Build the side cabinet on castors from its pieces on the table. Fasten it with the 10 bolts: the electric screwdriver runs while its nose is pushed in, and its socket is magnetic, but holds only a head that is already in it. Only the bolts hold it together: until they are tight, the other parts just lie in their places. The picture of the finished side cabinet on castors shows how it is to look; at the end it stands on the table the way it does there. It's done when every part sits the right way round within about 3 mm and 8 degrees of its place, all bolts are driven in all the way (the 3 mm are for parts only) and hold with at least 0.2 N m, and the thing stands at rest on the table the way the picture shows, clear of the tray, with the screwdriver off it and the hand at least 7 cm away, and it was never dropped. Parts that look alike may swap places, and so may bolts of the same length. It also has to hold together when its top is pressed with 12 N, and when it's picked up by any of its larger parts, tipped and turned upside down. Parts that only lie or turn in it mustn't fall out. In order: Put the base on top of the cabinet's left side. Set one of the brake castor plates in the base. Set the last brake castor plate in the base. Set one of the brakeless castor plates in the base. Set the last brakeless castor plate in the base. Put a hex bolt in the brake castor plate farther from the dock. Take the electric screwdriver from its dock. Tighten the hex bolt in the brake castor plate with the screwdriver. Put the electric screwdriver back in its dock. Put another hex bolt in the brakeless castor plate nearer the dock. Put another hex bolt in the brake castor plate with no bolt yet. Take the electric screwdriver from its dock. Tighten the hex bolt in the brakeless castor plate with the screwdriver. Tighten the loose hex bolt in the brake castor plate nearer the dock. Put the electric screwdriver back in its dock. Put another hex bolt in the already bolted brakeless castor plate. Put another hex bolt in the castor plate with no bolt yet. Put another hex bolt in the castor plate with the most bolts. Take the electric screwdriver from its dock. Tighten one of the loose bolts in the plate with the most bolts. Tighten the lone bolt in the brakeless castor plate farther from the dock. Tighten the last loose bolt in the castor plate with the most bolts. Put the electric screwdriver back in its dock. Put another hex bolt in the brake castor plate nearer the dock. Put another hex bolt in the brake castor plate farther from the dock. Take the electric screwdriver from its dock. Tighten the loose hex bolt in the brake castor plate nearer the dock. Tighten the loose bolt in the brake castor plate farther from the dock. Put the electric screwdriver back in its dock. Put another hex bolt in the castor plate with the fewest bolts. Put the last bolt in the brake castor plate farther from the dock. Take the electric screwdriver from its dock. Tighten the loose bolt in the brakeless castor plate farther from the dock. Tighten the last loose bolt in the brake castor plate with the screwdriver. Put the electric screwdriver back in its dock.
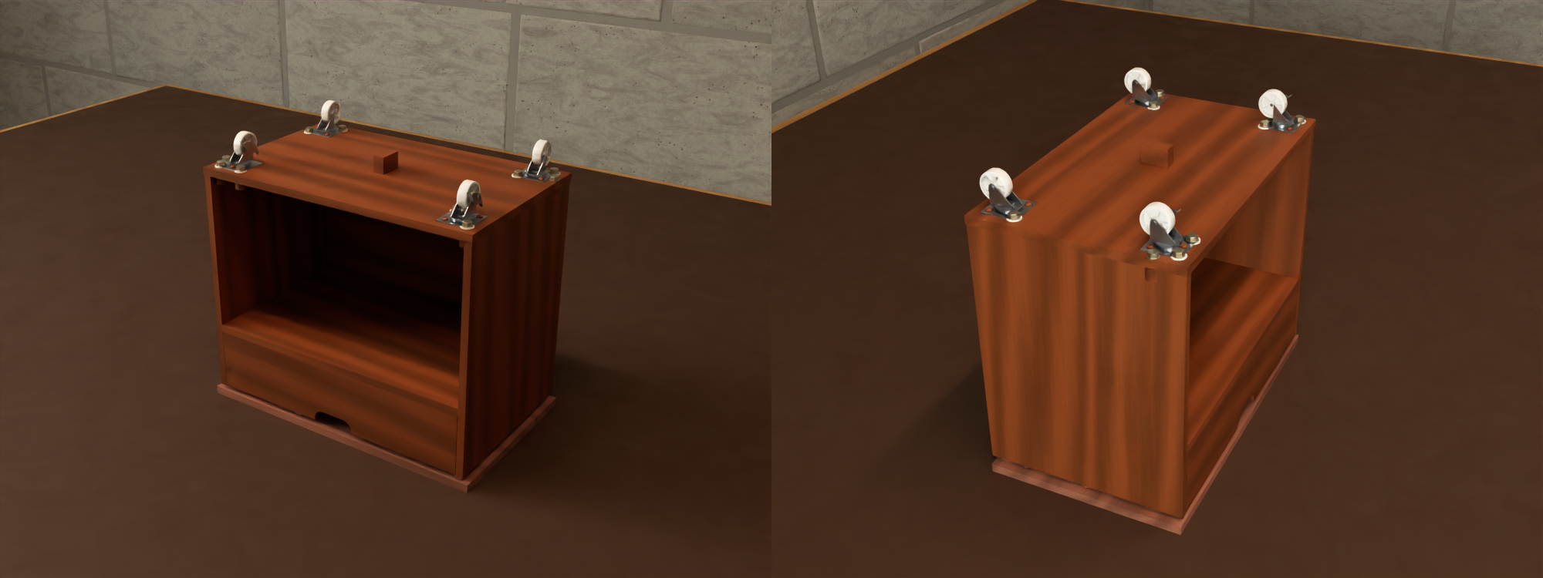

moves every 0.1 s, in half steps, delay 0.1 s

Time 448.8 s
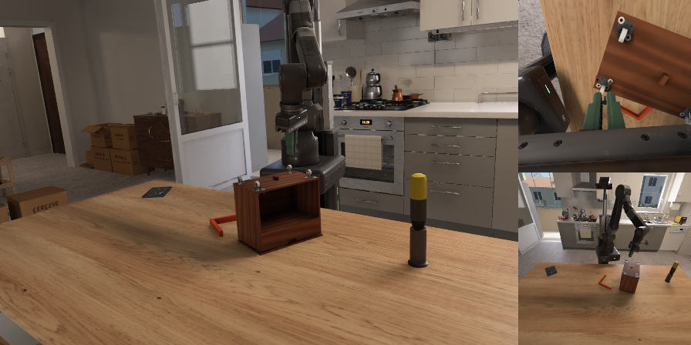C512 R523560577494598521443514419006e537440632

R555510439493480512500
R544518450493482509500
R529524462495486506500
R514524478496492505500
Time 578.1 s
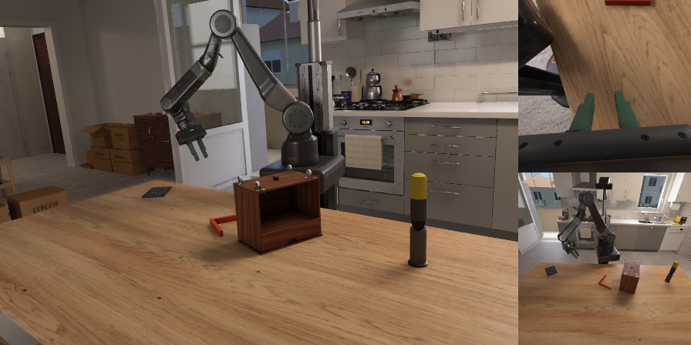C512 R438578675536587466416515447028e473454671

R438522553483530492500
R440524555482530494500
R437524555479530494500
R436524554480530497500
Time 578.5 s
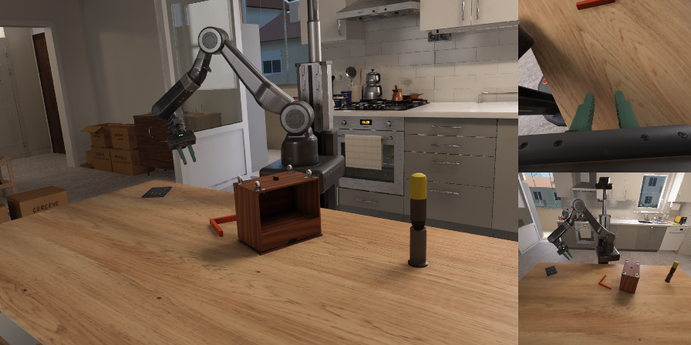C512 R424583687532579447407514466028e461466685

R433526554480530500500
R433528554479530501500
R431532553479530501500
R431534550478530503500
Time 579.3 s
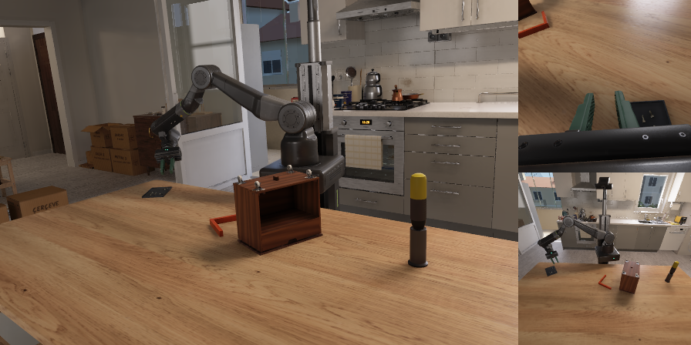C512 R393598710499555417400507505028e448499714

R446556524483526512500
R457554513486522512500
R470548502488518509500
R482538497492512507500
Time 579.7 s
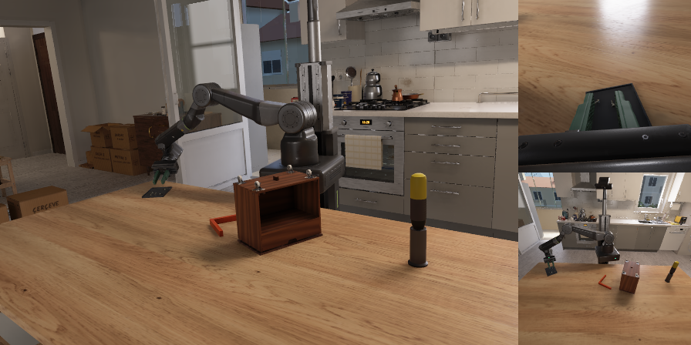C512 R382610715481543412402501522028e446518723

R491528493498506503500
R496518492
hold
hold
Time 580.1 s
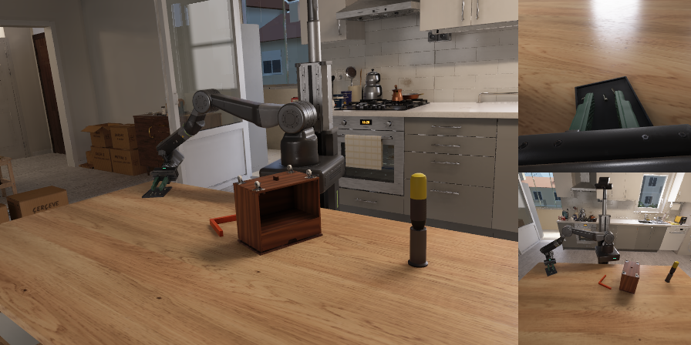C512 R380615715477541412403500526028e445524724

R502498497
hold
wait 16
R500498497500500500489
R499500492500496500500
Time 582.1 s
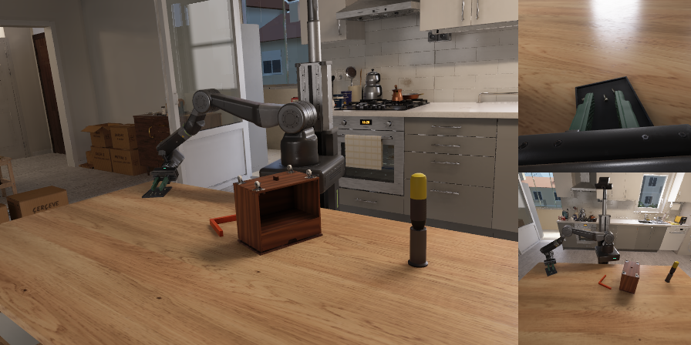C512 R380615714477541412403500526028e445524724

R501500483500492500500
R501504483500492500500
R501506488
R501506493500498500500
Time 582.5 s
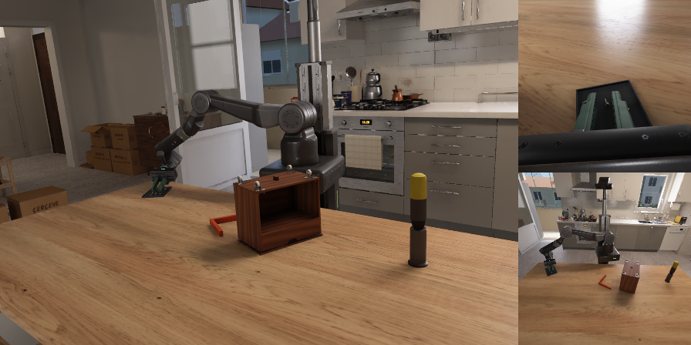C512 R380615712480541411402500521017e444526722

R501504496
R500504497
R501502498
R501502498
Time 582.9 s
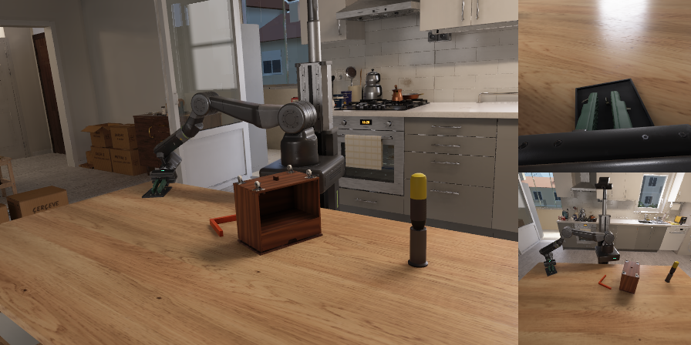C512 R380617711481541411402500521017e443527722

R501502498
hold
R501500498
R501500498
hold
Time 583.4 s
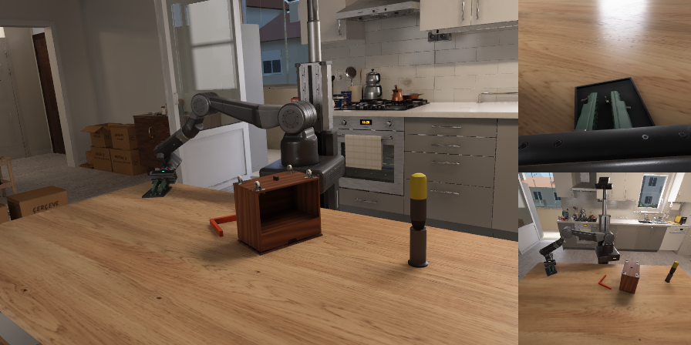C512 R380618711481541411402500521017e443527722

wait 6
R501498498502500501497
hold
R500500497500500500500
R500500497500500500508
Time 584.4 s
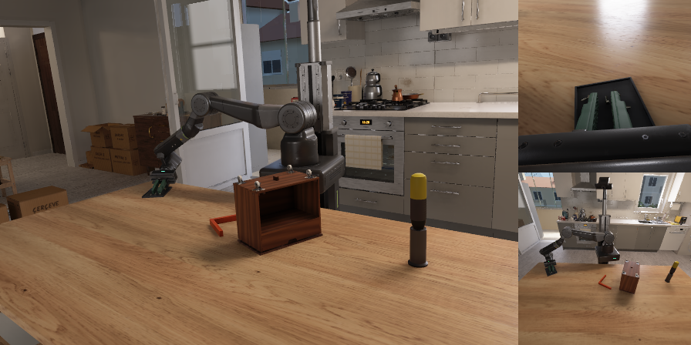C512 R380618711481541411402500521014e443527722

R501498498500500500497
hold
hold
R501500498500500500496
R501500498500500500508
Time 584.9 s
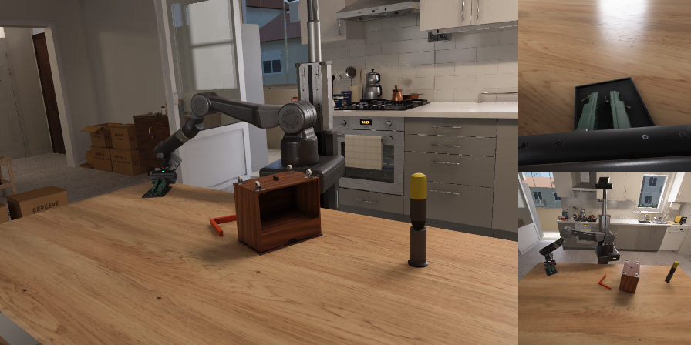C512 R380618711481541411402500521014e443527722

R501498498500500500497
hold
hold
R500500497500500500497
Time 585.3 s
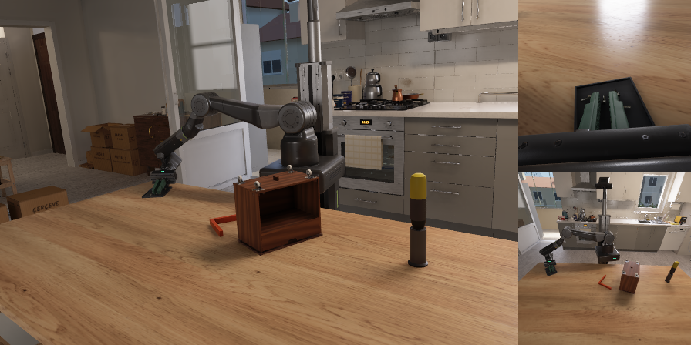C512 R380618712481541411402500521012e443528722

R500500497500500500497
hold
hold
R501498498502500501497
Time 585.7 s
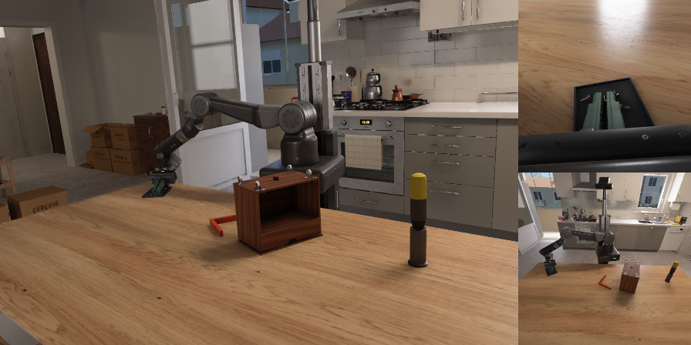C512 R380618711481541411402500521008e443528722

hold
R501498498500500500500
hold
R501500498500500500508
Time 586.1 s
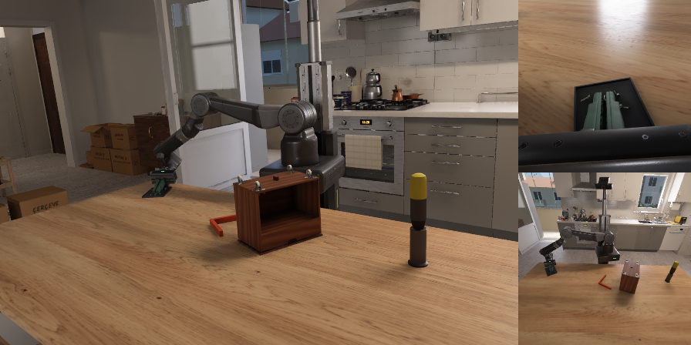C512 R380618711481541411402500520004e443528722

hold
R501498498500500500508
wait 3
R501500498500500500490
hold
hold
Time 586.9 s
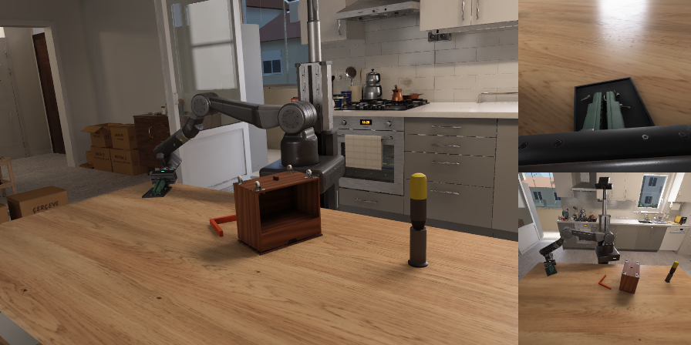C512 R380618712481540410402500520005e443528722

hold
hold
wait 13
R501498498502500501515
R501498498502500501513
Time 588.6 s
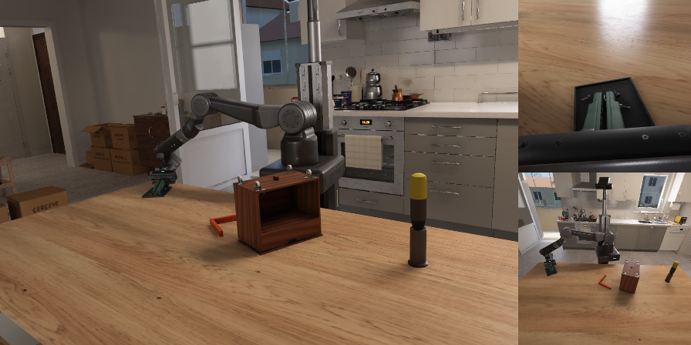C512 R380618712481540411402500520004e443528722

R501498498500500500500
hold
hold
hold
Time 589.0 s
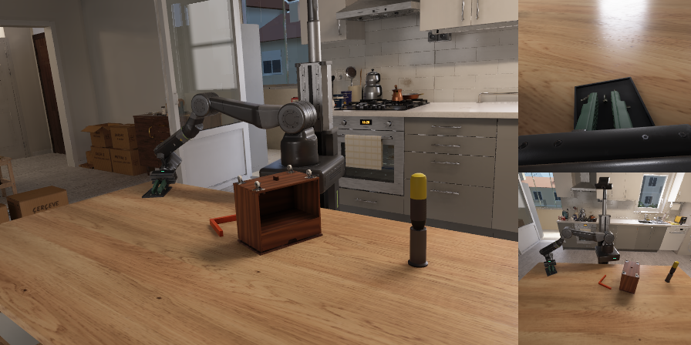C512 R380618712481541411402500520017e443528722

hold
R501492498
R502484504
R502482507
R503486510
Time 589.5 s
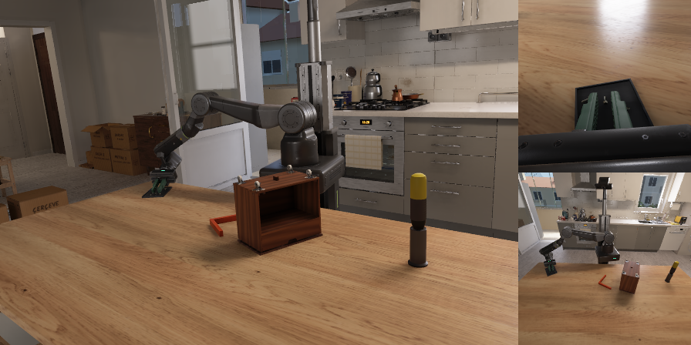C512 R380616712481541411402500521017e443527722

R502492507
hold
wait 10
R501500498500500500508
R501498498
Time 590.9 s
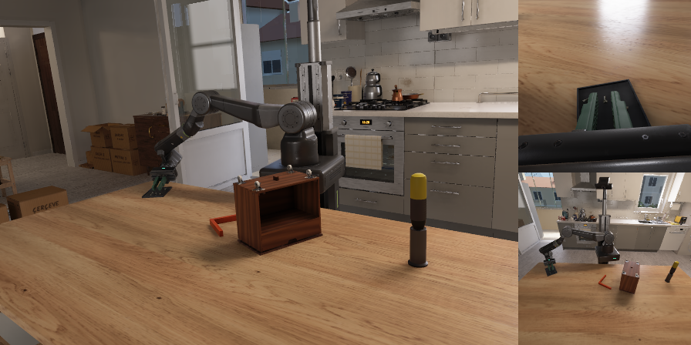C512 R380614714481541411402500520017e444526723

R502496497
hold
R501498498
hold
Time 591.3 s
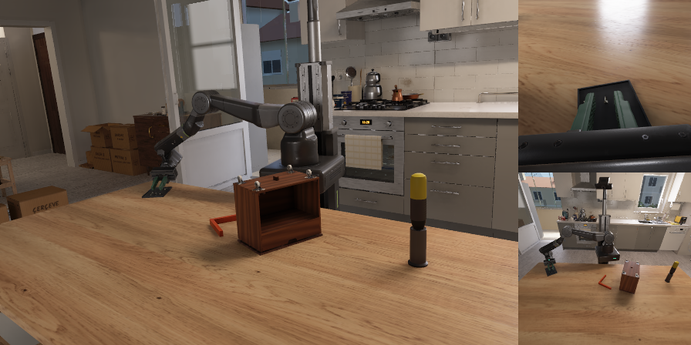C512 R380614714481540411402500520025e444525723

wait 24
R499500494500500500486
R498504486
R498508483
R500508487
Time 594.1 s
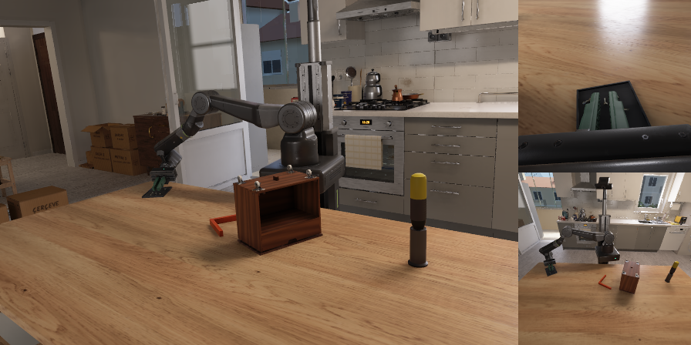C512 R380615712481540410402500521011e444526722

R501508493
R501506496
R501504498
R501504498
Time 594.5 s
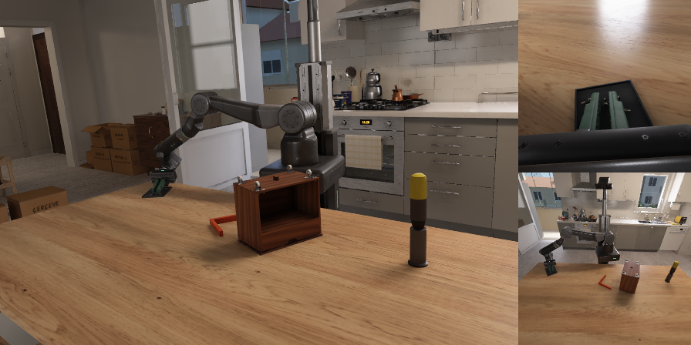C512 R380617711481540410402500520011e443527722

hold
R501502498
R501502498
hold
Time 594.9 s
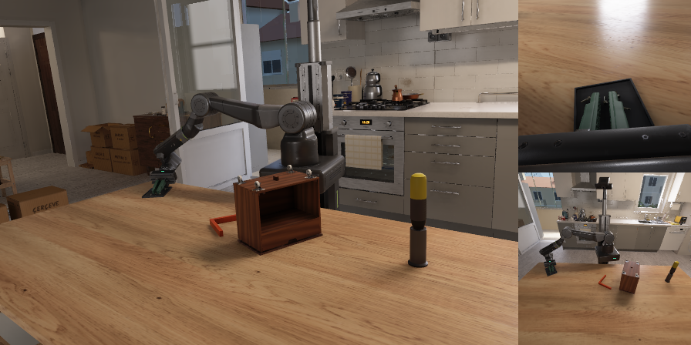C512 R380618711481540410402500520011e443528722

R501500498
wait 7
R500500497502500501497
hold
R501500498501500498500
hold
hold
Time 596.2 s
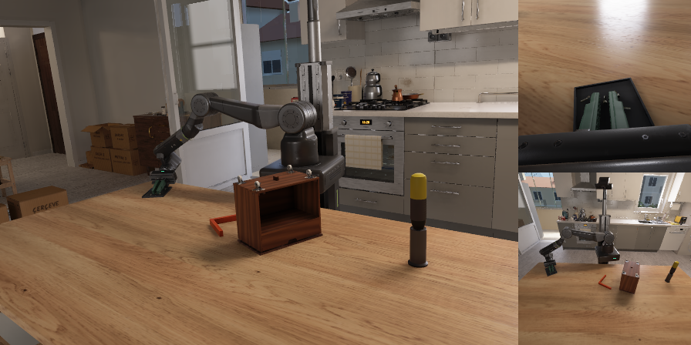C512 R380618711481541411402500521009e443528722

hold
R501500496500500500493
hold
hold
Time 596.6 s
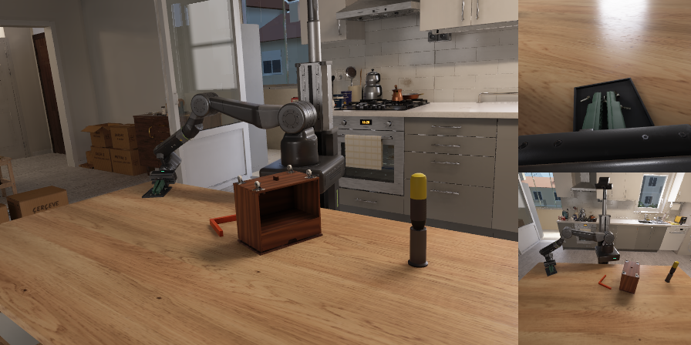C512 R379618711481540411402500521006e443528722

R501500498
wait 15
R501498498502500501500
R502486497503498502500
R505470494504494505500
R509458489504488511500
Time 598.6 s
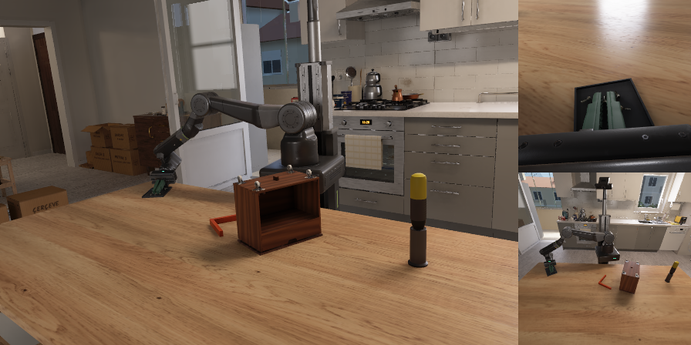C512 R380617711481541411402499520006e443526722

R513454483508480516500
R517454478510476520500
R519458472510474523500
R522462469510472523500
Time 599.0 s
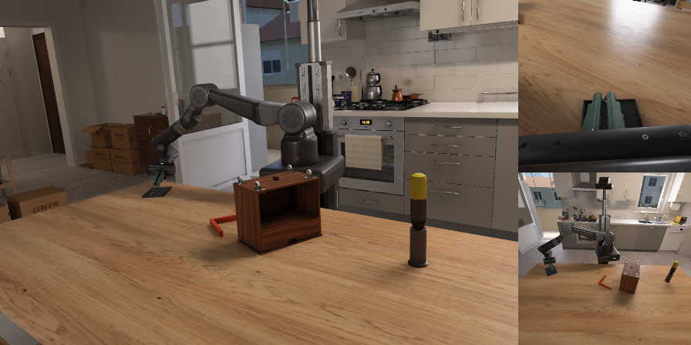C512 R382608708488544411401487507006e443517718

R524462466508472522500
R525464464507472523500
R525466464507472523500
R525470464506472522500
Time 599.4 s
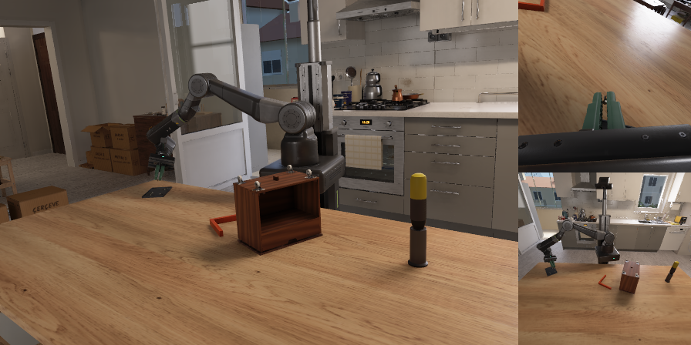C512 R387600701498549413406470485006e444506712

R527472462506472522500
R528474461506472522500
R528476461504470521500
R528478461504470521500
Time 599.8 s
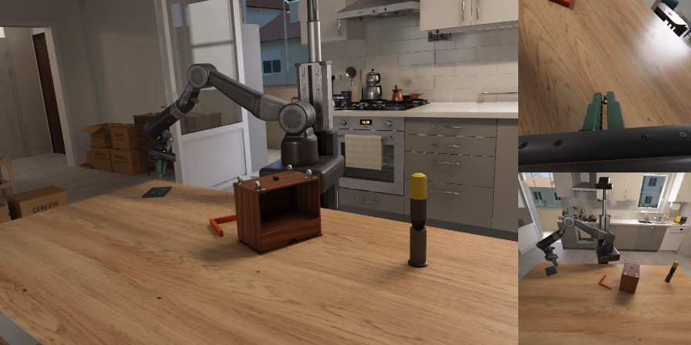C512 R393594693508554416418455464006e445497705

R528478461503472522500
R528478461503472522500
R529478459501470521500
R528480461501470521500
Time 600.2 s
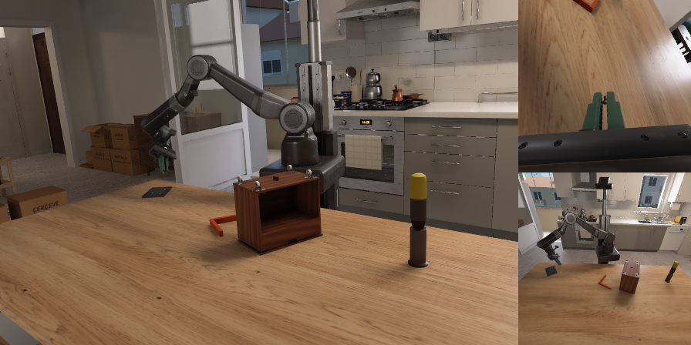C512 R399589684516558420437444446006e446489698

R526480460501470521500
R528480461500470520500
R529482459500470520500
R528482461500470520500
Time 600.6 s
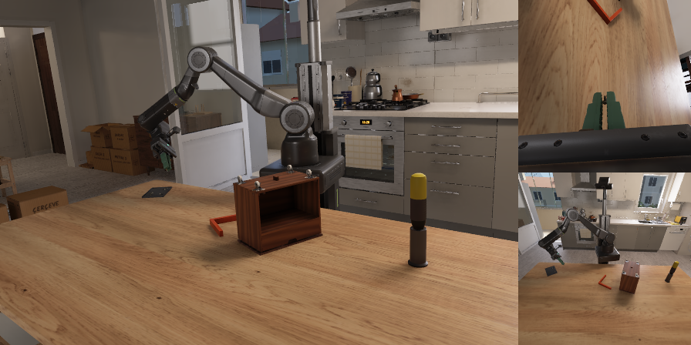C512 R405585676525562425461436434006e448481690

R528482461500470520500
R528484461500470520500
R529484462498470519500
R528484461497470518500
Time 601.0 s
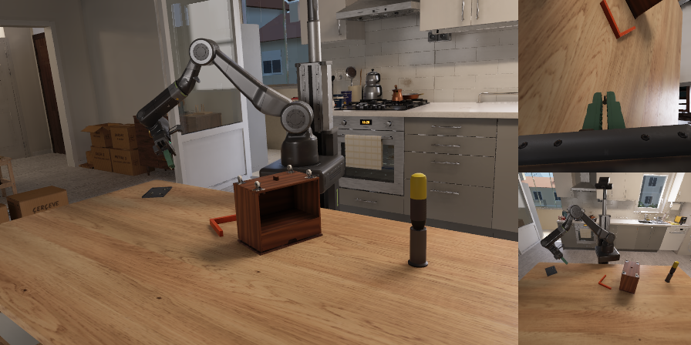C512 R411582667531566432487432428006e452475682

R527484462498468519500
R528486461498468519500
R528486461497470518500
R528486461495470516500
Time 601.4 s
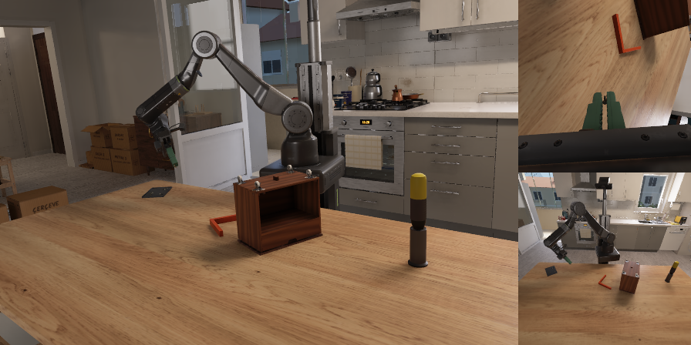C512 R416579659537570439514431429006e455469674

R528484461495468516500
R527486462495468516500
R527486462495468516500
R528486461494468518500
